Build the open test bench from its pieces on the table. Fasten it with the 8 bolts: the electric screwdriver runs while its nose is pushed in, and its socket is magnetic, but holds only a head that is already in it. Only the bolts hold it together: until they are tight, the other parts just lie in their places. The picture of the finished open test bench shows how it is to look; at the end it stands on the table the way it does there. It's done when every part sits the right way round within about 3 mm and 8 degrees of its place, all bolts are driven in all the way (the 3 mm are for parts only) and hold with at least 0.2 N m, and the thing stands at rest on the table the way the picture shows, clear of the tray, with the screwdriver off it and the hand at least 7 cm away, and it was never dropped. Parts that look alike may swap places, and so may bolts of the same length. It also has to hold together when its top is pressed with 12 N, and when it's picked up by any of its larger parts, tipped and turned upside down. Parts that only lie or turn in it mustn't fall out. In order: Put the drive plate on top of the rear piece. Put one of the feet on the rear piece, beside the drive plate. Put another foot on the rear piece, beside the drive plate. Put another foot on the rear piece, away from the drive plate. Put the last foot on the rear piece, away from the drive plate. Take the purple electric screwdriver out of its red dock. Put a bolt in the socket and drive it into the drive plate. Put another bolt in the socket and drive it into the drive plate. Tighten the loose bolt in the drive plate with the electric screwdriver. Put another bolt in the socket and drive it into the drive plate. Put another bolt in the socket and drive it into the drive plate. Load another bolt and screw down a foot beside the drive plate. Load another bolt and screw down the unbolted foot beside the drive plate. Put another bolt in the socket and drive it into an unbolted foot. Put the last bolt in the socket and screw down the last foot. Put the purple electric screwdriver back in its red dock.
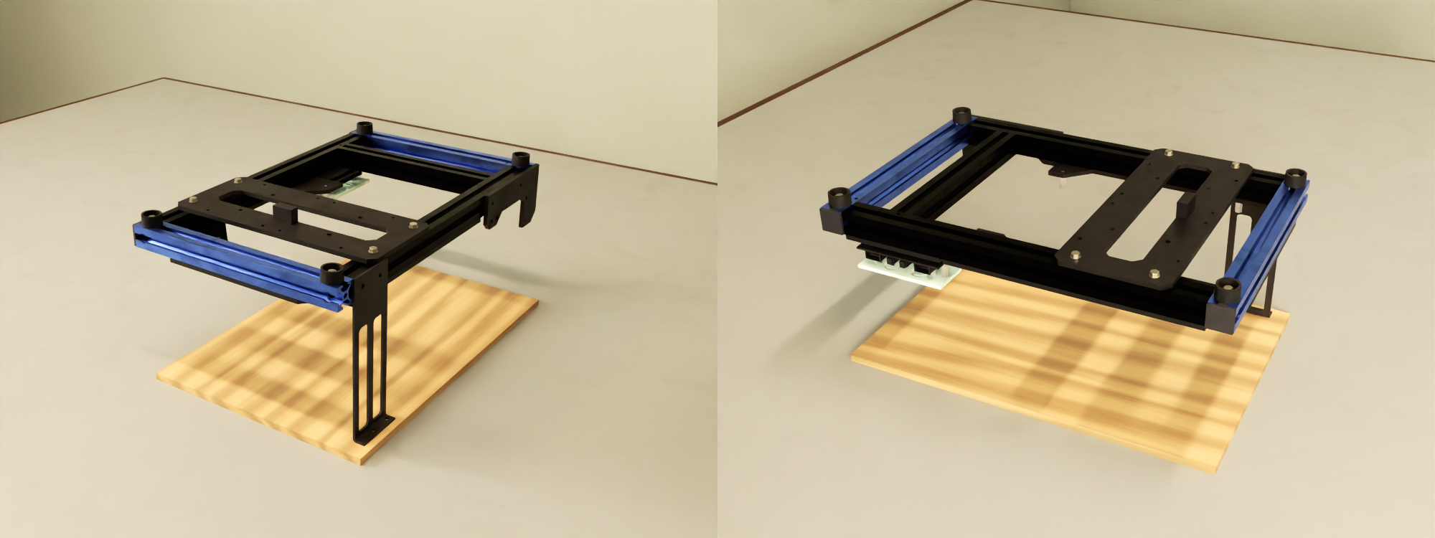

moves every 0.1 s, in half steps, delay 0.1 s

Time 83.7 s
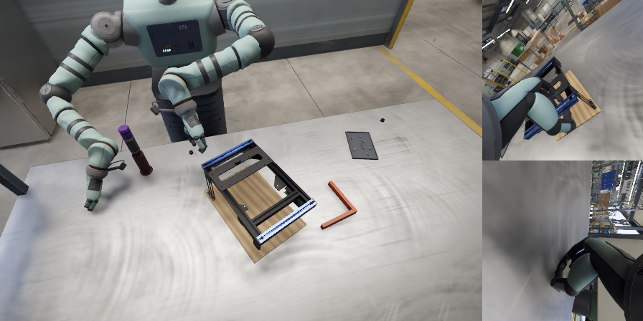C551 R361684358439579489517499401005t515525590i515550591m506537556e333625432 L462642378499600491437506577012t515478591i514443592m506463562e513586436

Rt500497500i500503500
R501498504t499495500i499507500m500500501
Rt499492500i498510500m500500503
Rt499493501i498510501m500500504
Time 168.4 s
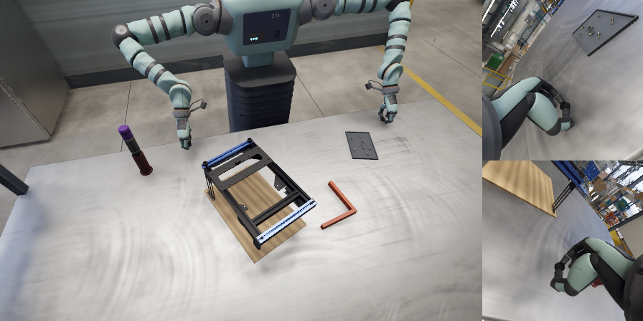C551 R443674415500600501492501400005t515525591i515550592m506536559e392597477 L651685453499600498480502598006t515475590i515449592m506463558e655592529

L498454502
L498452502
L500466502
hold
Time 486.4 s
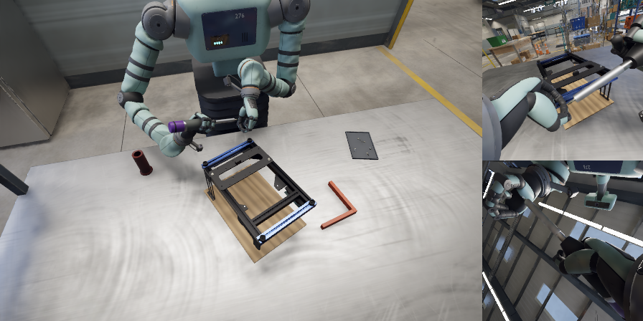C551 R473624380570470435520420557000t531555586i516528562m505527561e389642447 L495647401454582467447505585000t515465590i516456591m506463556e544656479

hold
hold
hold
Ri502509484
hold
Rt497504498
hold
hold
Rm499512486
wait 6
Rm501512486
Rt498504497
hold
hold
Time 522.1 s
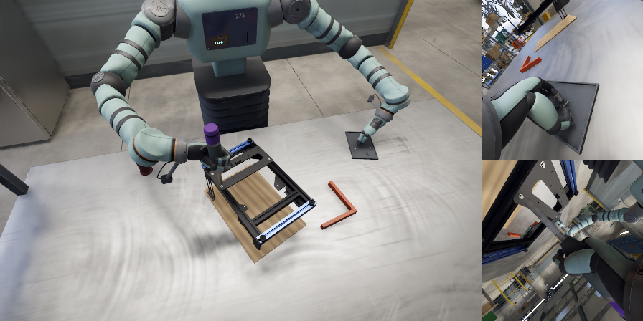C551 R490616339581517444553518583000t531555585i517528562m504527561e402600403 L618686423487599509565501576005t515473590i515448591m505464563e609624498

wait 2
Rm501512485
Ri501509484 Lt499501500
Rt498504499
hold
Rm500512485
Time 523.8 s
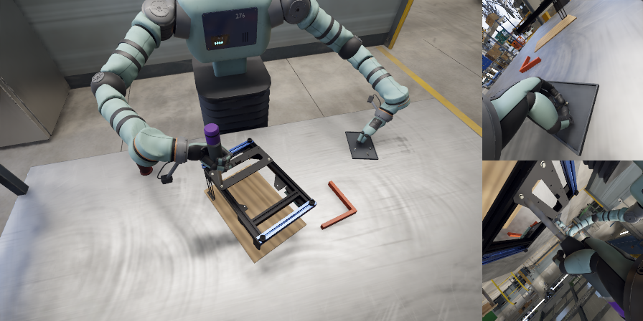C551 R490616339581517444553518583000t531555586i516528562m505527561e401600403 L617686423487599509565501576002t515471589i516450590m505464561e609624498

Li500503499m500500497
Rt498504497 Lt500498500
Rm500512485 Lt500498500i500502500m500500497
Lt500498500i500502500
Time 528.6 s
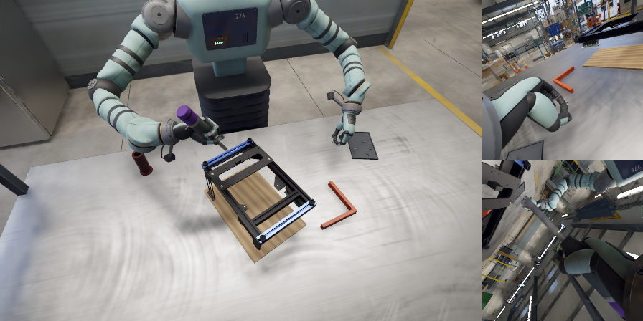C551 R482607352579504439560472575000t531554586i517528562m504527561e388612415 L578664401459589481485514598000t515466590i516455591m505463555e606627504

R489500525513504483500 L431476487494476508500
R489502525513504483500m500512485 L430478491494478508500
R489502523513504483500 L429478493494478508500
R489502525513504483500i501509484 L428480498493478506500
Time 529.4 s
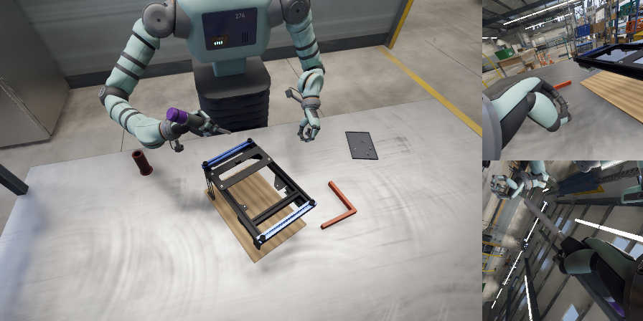C551 R477610362574498433554443562000t531555585i516528562m504527561e385627429 L546656397460582460451518585000t515466590i516455591m505463556e578651499

R489510523513504483500 L427484512497488503500
R489512523513504485500 L430484516498492502500t501498499
R491514525513504485500m501512485 L430486518e465508489
R491514525515504484500 L430486518e495500479
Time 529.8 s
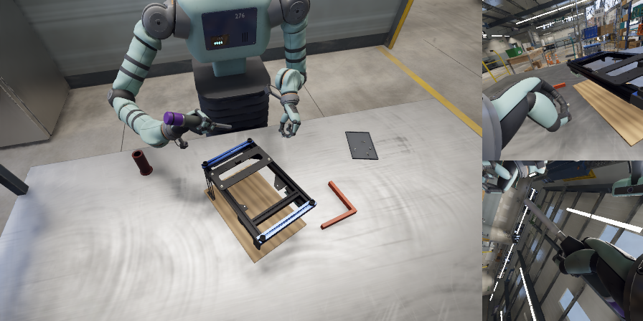C551 R474614367572495430547430554000t531555585i516528562m504527561e386634438 L530653400462581455444519580000t515466590i516456591m505463556e559657498

R493516524515506484500 L432486517e500500471
R493518524513506485500 L432486515e495500466
R495520524511504485500m500512485 L431488511e491500459
R497518523511502487500 L428488508e486498454
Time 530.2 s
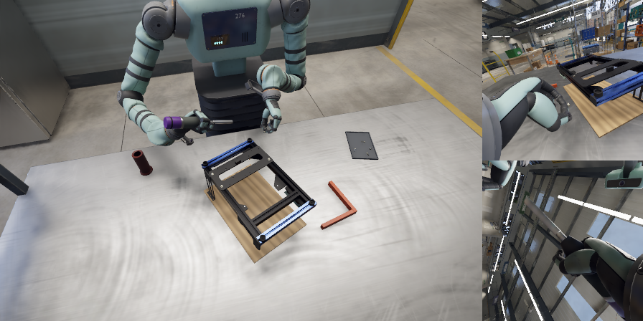C551 R472619372568494427540420544000t531555585i516528562m505527561e388642448 L515650403463581454444519580000t515465590i516456591m505463556e558657493

R503516522510502490500 L433488505e474498459
R509514521506502492500 L441486501
R512510518503502495500t497504498 L452486498t500498499
R511506514 L466488495
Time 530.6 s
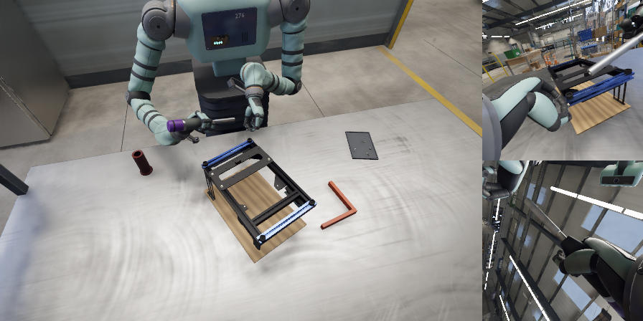C551 R473624376566492426533414539000t531555585i516528562m505527561e392647456 L501648403463581455444519580000t515465590i516456591m505463556e551657485

R512502510 L478490493
R512500508 L487494495e493498485
R508498506502500502500 L493496497i500502499
Rm499512485
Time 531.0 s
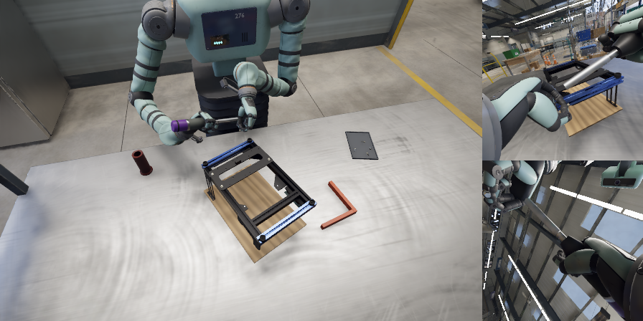C551 R475625378566492425533414538000t530555585i516528562m505527561e394648457 L496647401462581455444519581000t515465590i516456591m505463556e546657482

L500496502498500500500
hold
L503496503
hold
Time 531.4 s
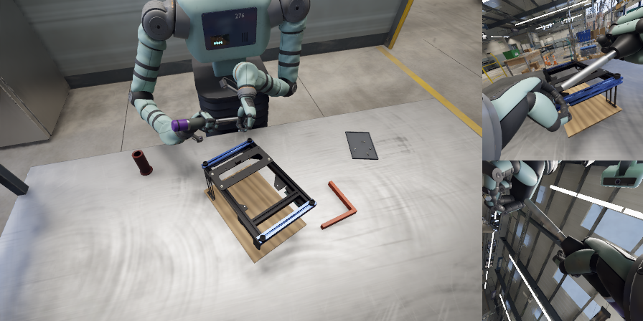C551 R475625378566493425533413538000t530555585i516528562m504527561e394648458 L495647401462581454444519580000t515465590i516456591m505463556e546656481

hold
hold
Rm500512485
hold
hold
Rm501512484
hold
hold
Rt498504498
Rm500512485
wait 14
Rm499512485
hold
hold
Rt498504497
Rm500512485 Li501503498
hold
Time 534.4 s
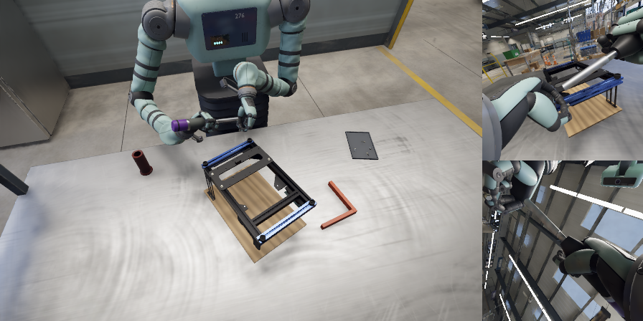C551 R475625378566493425533413538000t531555586i516528562m504527561e394648458 L496647401462581454444519581000t515465590i516456591m505463556e546656481

hold
Ri503509484
R500506498496498499500
R499518494493498497500 Li500502499
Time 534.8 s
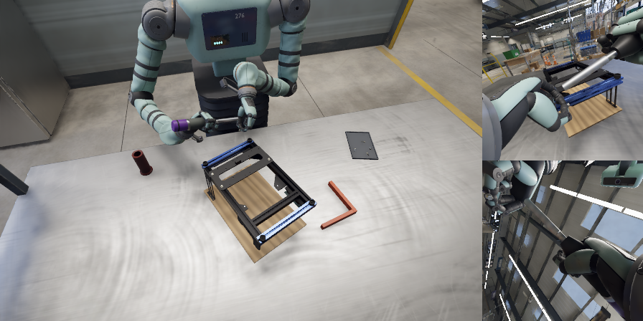C551 R475625378566493425533413538000t531555585i516528562m504527561e394648458 L496647401462581454444519581000t515465590i516456591m505463556e546656481

R498524490493498497500t498503498i502509484m501512485
R500526490493496497500
R498526490493496497500
R498522490493498497500
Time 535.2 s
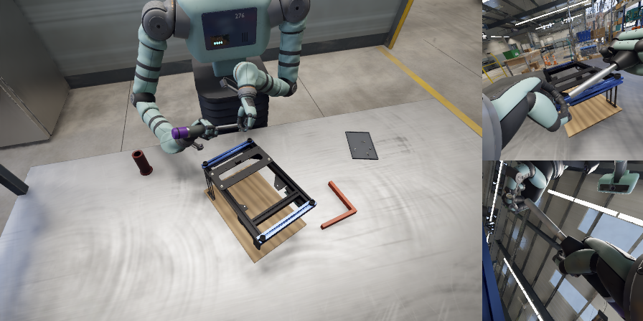C551 R475630376567486427529415543000t531555585i517528562m505527561e397649455 L496647401462581454444519581000t515465590i516456591m505463556e546656481

R499512496496498499500t498503499
R502502500498500500500
hold
hold
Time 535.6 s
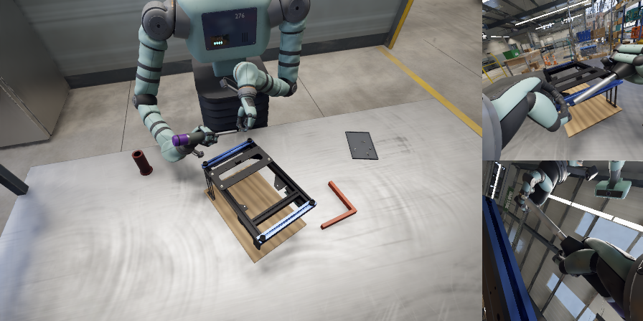C551 R474634374568482429527416547000t531555585i517528561m505527561e399649453 L496647401462581454444519581000t515465590i516456591m505463556e546656481

Rm499512485
hold
hold
hold
Ri501509484
hold
hold
Rt498504498
hold
hold
Rm501512486
Ri502509484
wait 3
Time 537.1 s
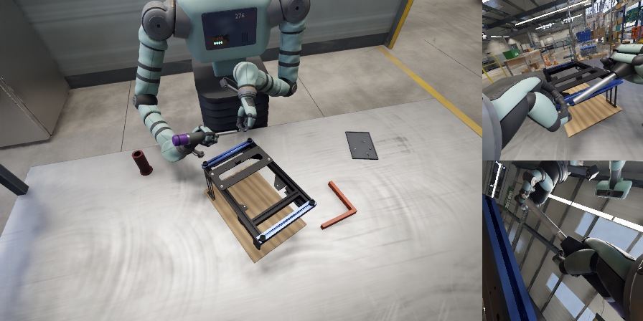C551 R474634374568482429527416547000t531555585i516528562m505527561e399649453 L496647401462581454444519581000t515465590i516456591m505463556e546656481

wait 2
R501496504m500512485
R506496507
R510496508
R510496508
R508498506
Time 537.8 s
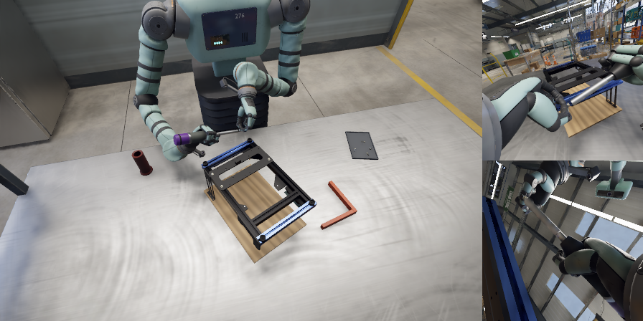C551 R475634375568482429527416547000t531555585i516528562m505527561e400650454 L496647401462581454444519581000t515465590i516456591m505463556e546656481

R505498505m499512485
R505496505
hold
R503496503
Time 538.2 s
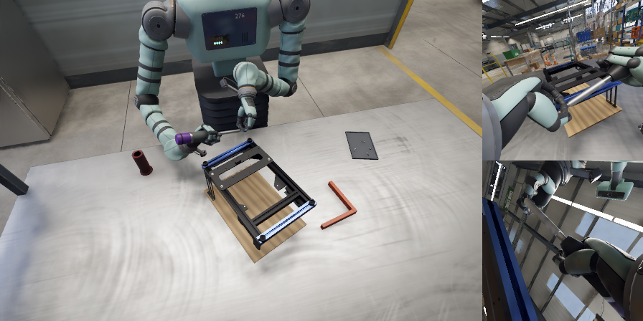C551 R476634375568482429527416547000t531555585i516528562m504527561e400650454 L496647401462581454444519581000t515465590i516456591m505463556e546656481

hold
Rm500512485
R503494503493498497500
R503492505486494493500t498505498
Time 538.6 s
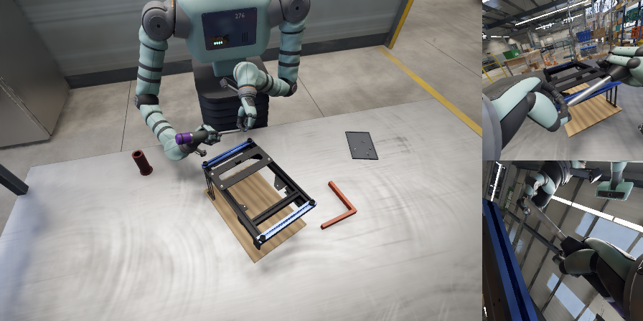C551 R476634376568481429527416548000t531555585i516528562m504527561e400650454 L496647401462581454444519581000t515465590i516456591m505463556e546656481

R503490505481492490500
R503490505484494491500
R502496502500500502500m501512485
R502502500519508512500t497505497
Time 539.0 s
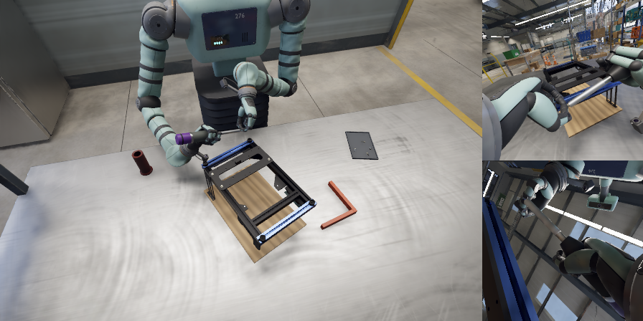C551 R477633376570470435519420558000t531555586i516528562m504527561e403650450 L496647401462581454444519581000t515466590i516456591m505463556e546656481

R500504500526512517500
R498506500526512517500
R500506500524510515500 Lt501498499
R500504500521508512500m500512485
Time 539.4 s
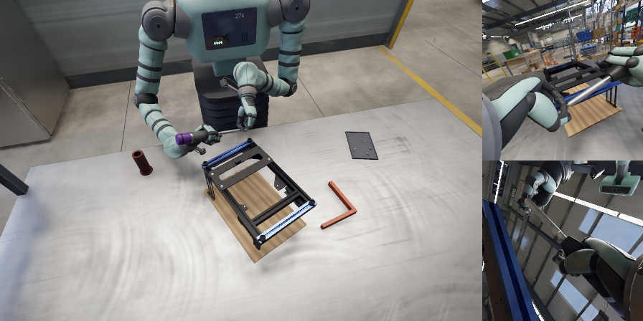C551 R476635375567490426532414541000t531555586i516528562m505527561e399650455 L496647402462581454444519581000t515465590i516456591m505463556e546657481

R500500502509504504500
R503494503496498499500
R505492505487496495500
R503490505484494491500
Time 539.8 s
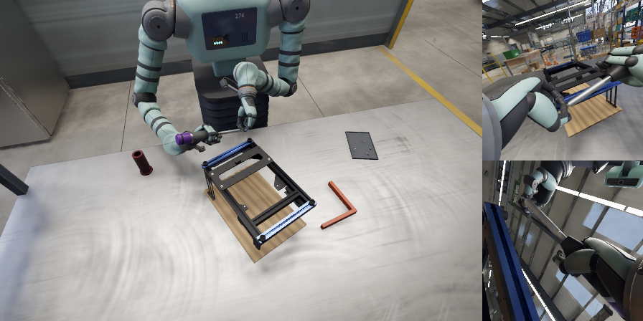C551 R476636375566493425533414538000t531555586i516528562m505527561e397650457 L496647401462581454444519581000t515466590i516456591m505463556e546656481

R503490505481494490500
R505488505479492488500
R503488505479492488500t498504496
R503490505481494490500m499512485
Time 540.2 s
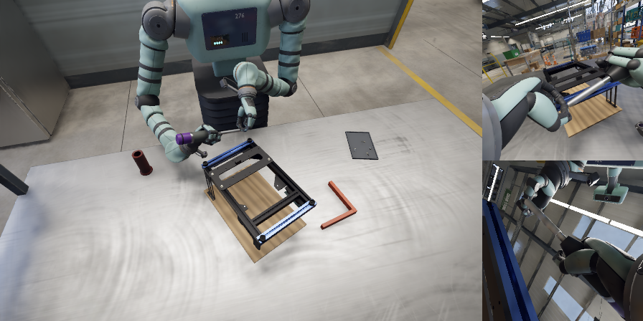C551 R477634376569476432523418552000t531555586i516528561m505527561e401650453 L496647401462581454444519581000t515466590i516456591m505463556e546656481

R500494502494498499500
R495496497508502506500t498504498
R491498496516506509500
R490498494517508511500
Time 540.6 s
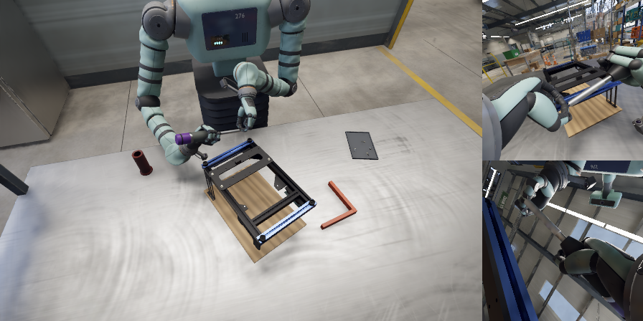C551 R476633375569475432522418553000t531555584i516528561m504527561e402650451 L496647401462581454444519581000t516466590i516456591m505463556e546656481

R493496495512504510500m500512485
R494494499 Lt499498499
R493486504t498504498 Li500501500
R502496502
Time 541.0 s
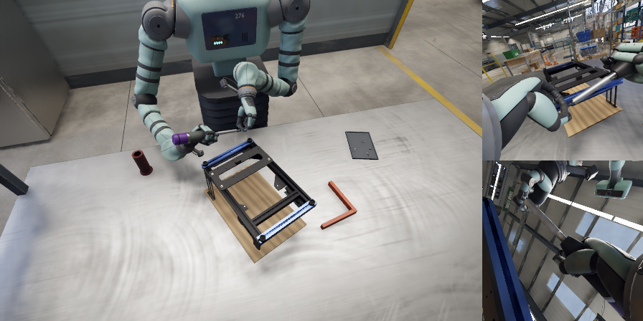C551 R474633375568483429527416547000t531555585i516528561m504527561e399649454 L496647401462581454444519581000t515465590i516457591m505463556e546656481

hold
Lt500498499
hold
hold
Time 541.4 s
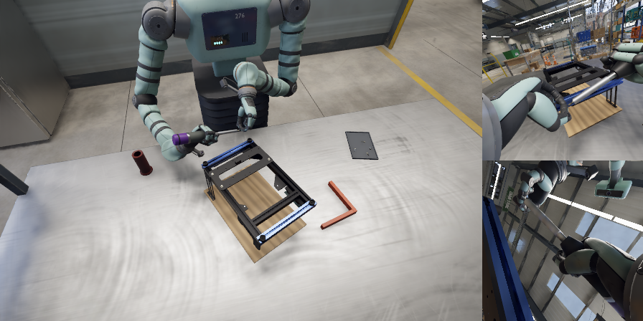C551 R475634374568482429527416547000t531555585i516528561m504527561e399649454 L496647401462581454444519581000t515465590i516457591m505463556e546656481

hold
R501492504
R498482509t497503498
R497474513
R498468519
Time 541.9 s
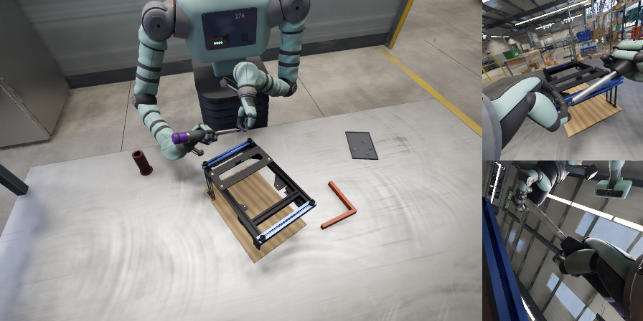C551 R474633375568482429527416547000t531555585i516528561m504527561e398649454 L496647401462581454444519581000t515465590i516457591m505463556e546656481

R499466521m501512485
R500472518
R501480512
Rt498504499m500512485
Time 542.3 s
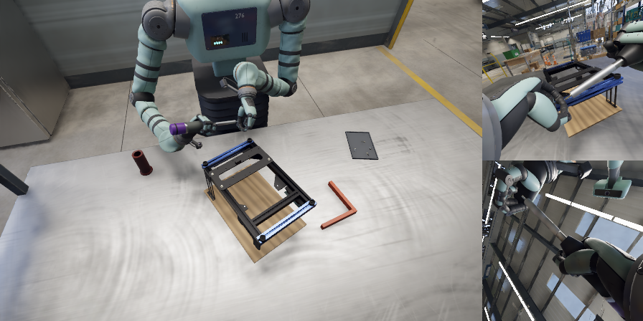C551 R474626379568483429527416547000t530555585i516528561m505527561e395649457 L496647401462581454444519581000t515465590i516457591m505463556e546656481

hold
Ri502509485
hold
hold
Rt498504497
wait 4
Rm499512485
hold
hold
hold
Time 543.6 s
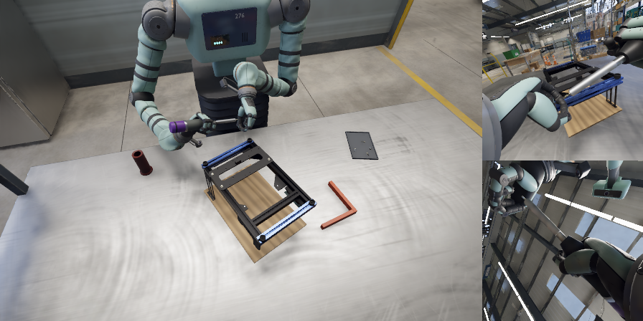C551 R474625379568482429527416547000t531555585i516528562m504527561e395649457 L496647401462581454444519581000t515465590i516457591m505463556e546656481

hold
Rm500512485
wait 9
Rm501512485
hold
hold
Rm500512485
hold
hold
hold
hold
hold
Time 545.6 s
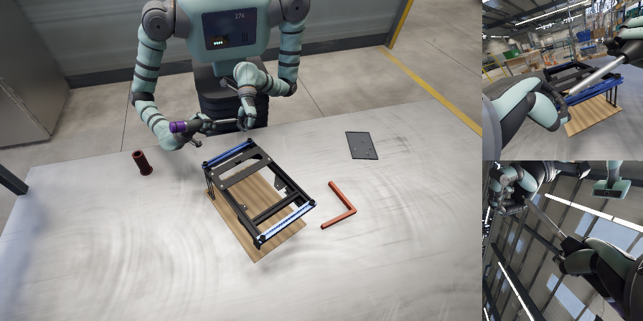C551 R474625379568482429527416547000t531555585i516528562m505527561e395649457 L496647401462581454444519581000t515465590i516457591m505463556e546656481

hold
hold
Rm499512485
hold
hold
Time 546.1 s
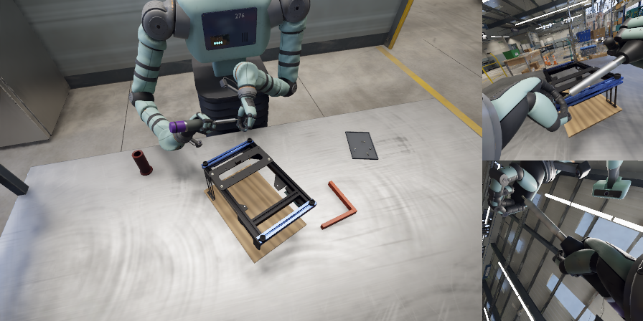C551 R474625379568482429527416547000t531555585i516528562m504527561e395649457 L496647401462581454444519581000t515465590i516457591m505463556e546656481

Ri502509484
hold
Rm500512485
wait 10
Rm501512485
hold
hold
Rm500512485
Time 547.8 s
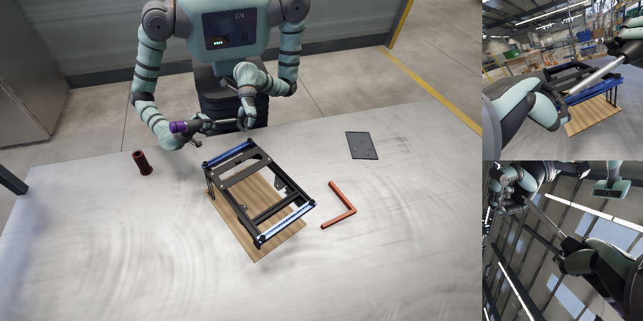C551 R474625379568482429527416547000t531555585i516528561m505527561e395649457 L496647401462581454444519581000t515465590i516457591m505463556e546656481

hold
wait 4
R498494502 L512500506500496500500t500500499i500499500m500500501
R496494501 L525504509502492500500t500504500i499495500m500501503
R498490498498500502500m499512485 L544508513505484497500t500508501i499492501m500500503
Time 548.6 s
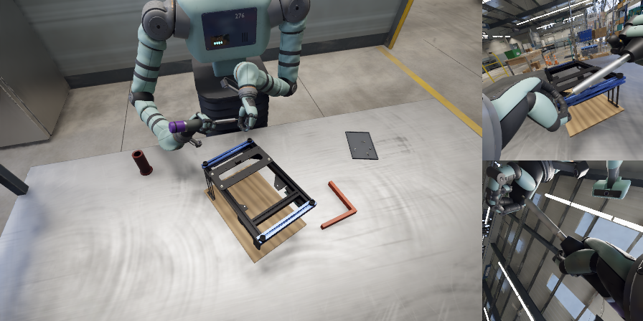C551 R473625379568482429527416547000t531555585i516528561m505527561e395648457 L497647402463581454442519579000t515465590i516456591m505463556e546657482

R502486498497498505500 L563514515507478496500i499493501e505504530
R507480496494496508500 L575518516507472496500m500500502
R514474497489496513500 L584520518507470496500m500500502
R522468497485494516500 L586522520509468496500e506504536
